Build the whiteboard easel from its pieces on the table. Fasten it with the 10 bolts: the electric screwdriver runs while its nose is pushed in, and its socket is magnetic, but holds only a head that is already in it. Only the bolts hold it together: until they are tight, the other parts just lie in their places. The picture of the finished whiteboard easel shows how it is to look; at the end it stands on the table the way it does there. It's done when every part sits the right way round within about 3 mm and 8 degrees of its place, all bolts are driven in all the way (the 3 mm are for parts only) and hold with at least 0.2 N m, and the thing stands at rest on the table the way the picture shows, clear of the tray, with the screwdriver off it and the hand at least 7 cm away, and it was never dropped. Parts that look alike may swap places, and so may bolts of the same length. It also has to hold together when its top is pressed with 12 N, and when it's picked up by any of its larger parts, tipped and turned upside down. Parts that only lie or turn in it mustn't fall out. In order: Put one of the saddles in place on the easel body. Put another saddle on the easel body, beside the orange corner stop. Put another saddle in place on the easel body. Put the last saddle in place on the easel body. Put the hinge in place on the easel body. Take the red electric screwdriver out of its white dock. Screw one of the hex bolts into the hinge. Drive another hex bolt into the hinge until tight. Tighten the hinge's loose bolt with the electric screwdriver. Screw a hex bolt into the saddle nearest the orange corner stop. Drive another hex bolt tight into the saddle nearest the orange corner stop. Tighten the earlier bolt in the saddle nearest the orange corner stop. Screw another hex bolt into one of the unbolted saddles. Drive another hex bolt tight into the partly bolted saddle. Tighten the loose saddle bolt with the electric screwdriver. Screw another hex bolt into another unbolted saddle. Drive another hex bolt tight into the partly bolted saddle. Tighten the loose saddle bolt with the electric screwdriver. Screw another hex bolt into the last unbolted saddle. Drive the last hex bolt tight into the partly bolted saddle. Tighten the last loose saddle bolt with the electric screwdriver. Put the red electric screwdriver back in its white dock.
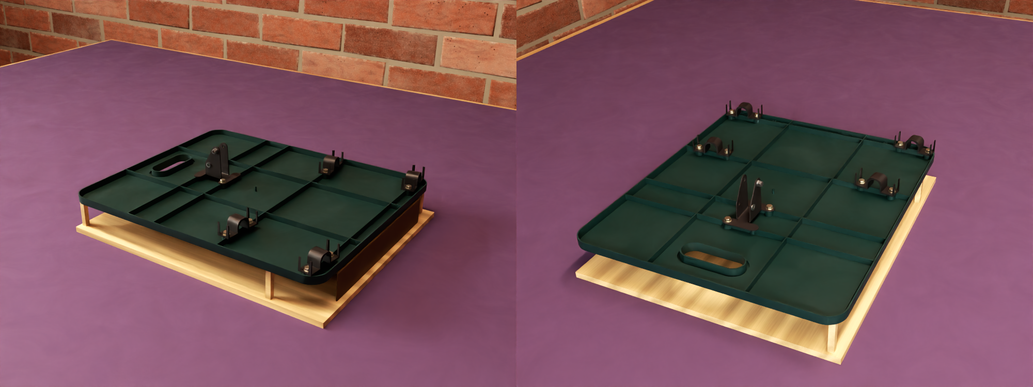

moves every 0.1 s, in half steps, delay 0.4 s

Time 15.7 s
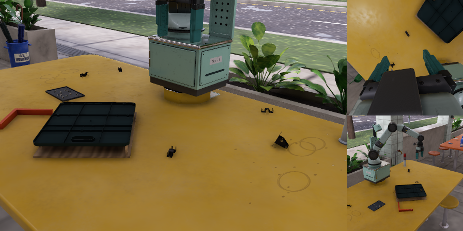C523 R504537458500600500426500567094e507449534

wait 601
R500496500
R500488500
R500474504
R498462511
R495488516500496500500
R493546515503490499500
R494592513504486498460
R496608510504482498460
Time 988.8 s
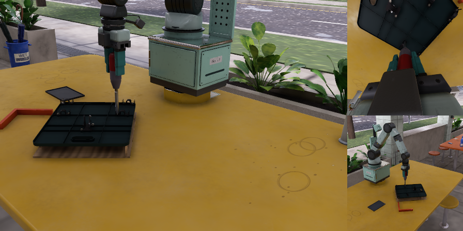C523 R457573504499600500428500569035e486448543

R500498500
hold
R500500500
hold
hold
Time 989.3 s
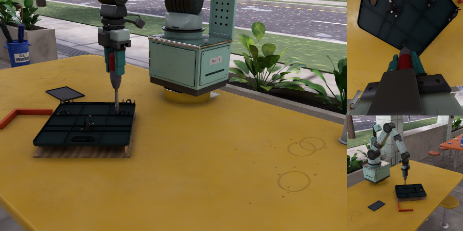C523 R457572504499600500428500569035e486447543

hold
Re490500505
hold
hold
hold
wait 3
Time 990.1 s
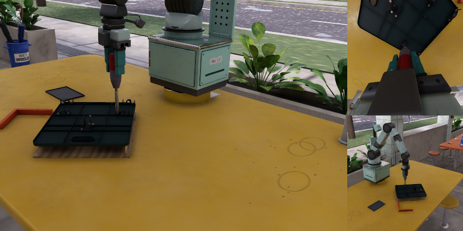C523 R457572504499600500428500569035e484447544

R504500498502500504500
R507502493506500506500
R510502487511500509500
R513502482515500509500
R515504479518500513500
R516506477519500514500
R516506477518500513500
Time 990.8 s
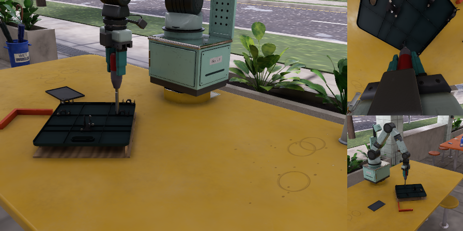C523 R459572502495600504428494569035e488448541

R515508479519500512500
R515508479519500512500
R515510479518500513500
R515512479518500513500
R514512481517500511500
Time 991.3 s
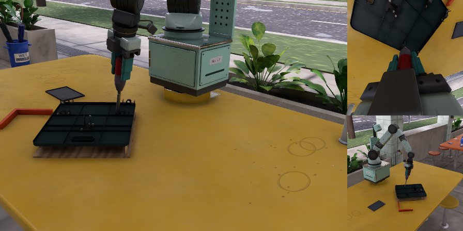C523 R463573497483596522430472566035e499454529

R513512482515500509500
R510508487511500509500
R506502494
R501496498
R500494500
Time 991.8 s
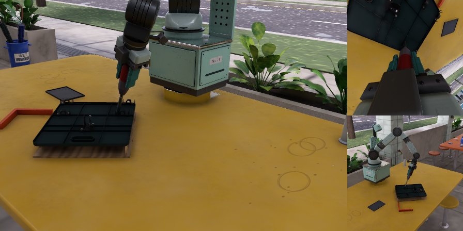C523 R467576491472588538435453560035e507464519

R500492500
R501490498
R501490498
hold
R500496500
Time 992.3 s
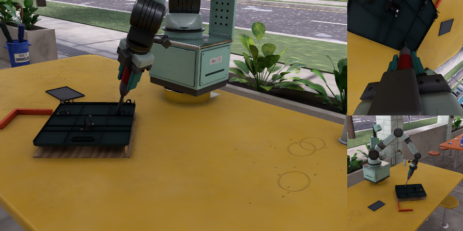C523 R467576491470587539436451559035e508465518

hold
hold
hold
hold
hold
hold
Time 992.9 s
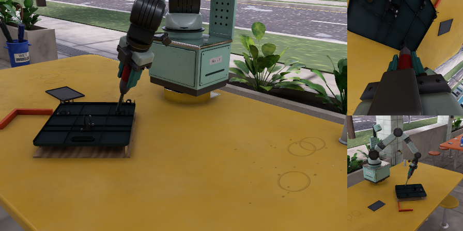C523 R467574490470587539436451559035e508464518

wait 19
R500496500
R500490500
R493482503
R484476511500502500500
R467470527497508498500
R442470544492518497500
R423472560488526497500
R416476568486532496500
R414480571484534495500
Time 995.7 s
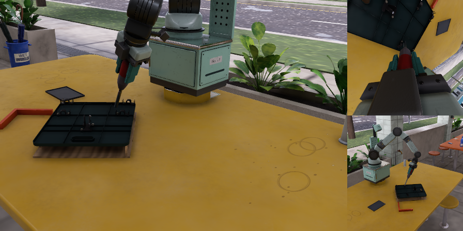C523 R464570493472588539437452561035e506460522

R415482572483536497500
R420486573482536498500
R419488577482538498500
R425492576482536498500
R426494579482536498500
